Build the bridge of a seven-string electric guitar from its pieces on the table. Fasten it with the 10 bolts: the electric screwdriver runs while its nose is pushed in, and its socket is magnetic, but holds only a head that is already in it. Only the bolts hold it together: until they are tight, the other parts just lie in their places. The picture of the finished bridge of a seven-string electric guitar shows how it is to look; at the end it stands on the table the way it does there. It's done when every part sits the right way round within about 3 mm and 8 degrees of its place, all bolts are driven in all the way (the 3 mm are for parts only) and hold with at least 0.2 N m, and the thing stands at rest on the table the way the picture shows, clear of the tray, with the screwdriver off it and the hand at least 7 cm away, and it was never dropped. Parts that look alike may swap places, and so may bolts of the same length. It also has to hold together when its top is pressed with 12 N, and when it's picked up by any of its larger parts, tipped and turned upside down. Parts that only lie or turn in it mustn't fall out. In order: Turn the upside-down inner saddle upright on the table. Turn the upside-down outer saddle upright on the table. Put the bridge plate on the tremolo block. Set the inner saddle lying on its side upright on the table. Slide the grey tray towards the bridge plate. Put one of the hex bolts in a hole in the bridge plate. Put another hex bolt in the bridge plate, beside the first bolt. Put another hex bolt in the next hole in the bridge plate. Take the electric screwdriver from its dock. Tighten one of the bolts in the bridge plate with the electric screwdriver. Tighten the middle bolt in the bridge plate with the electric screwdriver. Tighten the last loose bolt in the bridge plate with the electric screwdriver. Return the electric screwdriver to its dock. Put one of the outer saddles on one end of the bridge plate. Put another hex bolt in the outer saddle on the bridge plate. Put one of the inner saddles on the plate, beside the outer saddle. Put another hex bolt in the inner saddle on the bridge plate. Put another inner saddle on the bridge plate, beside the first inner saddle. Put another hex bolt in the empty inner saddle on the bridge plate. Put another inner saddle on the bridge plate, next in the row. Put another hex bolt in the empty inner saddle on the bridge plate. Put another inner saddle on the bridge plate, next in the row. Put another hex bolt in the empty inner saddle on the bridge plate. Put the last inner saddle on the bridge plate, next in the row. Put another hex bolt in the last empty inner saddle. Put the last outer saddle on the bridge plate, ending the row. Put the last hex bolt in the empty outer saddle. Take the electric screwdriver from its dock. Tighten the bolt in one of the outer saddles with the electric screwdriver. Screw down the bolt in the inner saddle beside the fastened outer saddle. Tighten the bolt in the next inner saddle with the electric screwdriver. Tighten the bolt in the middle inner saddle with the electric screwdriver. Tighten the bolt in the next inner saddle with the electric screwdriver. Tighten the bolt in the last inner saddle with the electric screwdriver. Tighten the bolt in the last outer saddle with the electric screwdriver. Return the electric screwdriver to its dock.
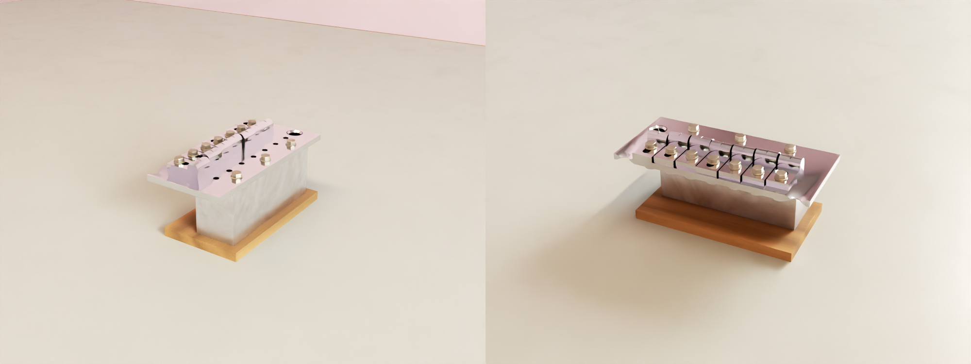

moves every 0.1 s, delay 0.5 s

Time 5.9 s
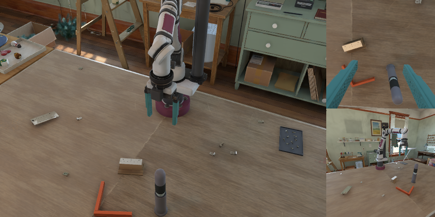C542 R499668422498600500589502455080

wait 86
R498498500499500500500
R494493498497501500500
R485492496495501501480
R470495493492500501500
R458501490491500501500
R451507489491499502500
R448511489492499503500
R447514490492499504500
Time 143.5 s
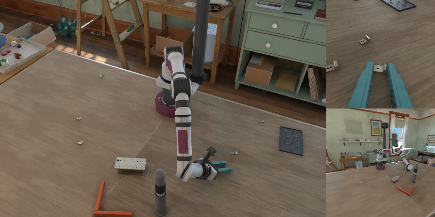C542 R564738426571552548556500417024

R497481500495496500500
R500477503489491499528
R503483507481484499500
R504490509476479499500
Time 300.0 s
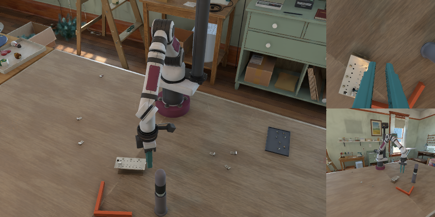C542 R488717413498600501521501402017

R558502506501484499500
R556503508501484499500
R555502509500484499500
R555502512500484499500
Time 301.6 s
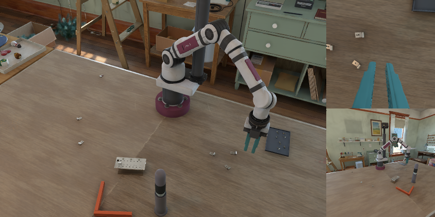C542 R585719433497600500593502464017

R541516532500487498500
R535518529500489499500
R527519524501491499500
R518518517501493499500
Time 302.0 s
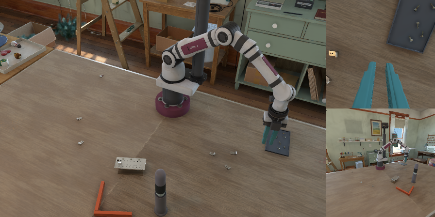C542 R605723445497600499599502485017

R509515509
R504510504501499500500
hold
hold
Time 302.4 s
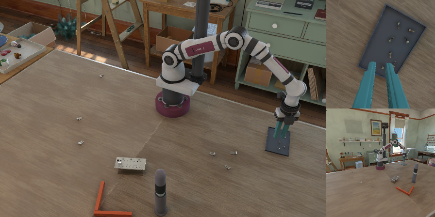C542 R619728457498600498600502501017

hold
hold
hold
hold
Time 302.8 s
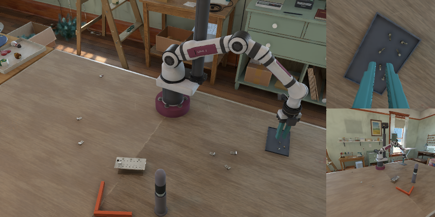C542 R624735462498600499600502507017

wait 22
R500502500500499500497
R500505499500499500507
R500508499
R500512499
R500513499
R500510499
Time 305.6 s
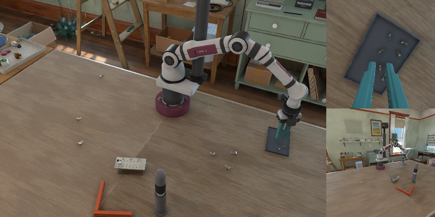C542 R624735462498600499600502507017

R500506500
hold
R500502500500499499486
hold
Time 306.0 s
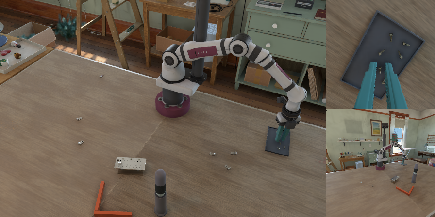C542 R624738462498600499600502508014

R500502500500500500500
hold
hold
hold
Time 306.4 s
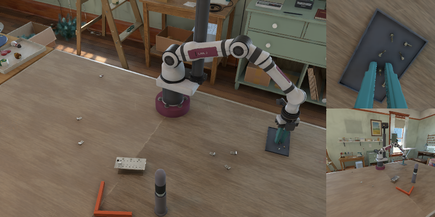C542 R624741461498600499600502508014

hold
hold
hold
hold
hold
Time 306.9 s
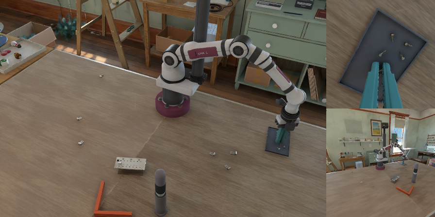C542 R624741461498600499600502509006

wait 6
R500499501
R500492501
R496483497499500500500
R487476490499499501500
R476475481498496504500
R466479473496492507500
R459483468495489510500
R456486466496487512500
R455489467497486514500
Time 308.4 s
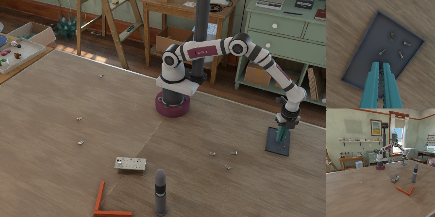C542 R624738461499600499600501509006

R452491469497486515500
R451491471498487515500
R450492473500487516500
R449494476501487517500
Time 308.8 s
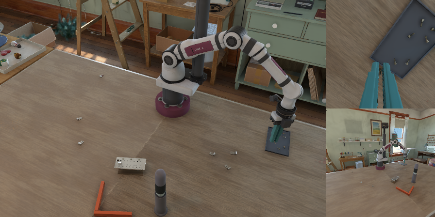C542 R610728450492599493598509519006

R449495478501487518500
R448496479503488518500
R447497480505489518500
R447497482506489519500
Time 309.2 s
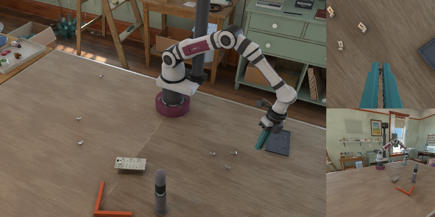C542 R589724437475596487588528537006

R447497485507489519500
R447497487508490519500
R447496488509491519500
R447496490511491519500
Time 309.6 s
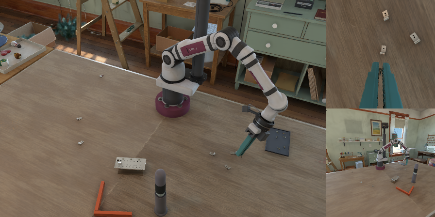C542 R567721427456588484571546554006

R447496490512492519500
R447496490513493519500
R446497492515493518500
R445497495516494518500
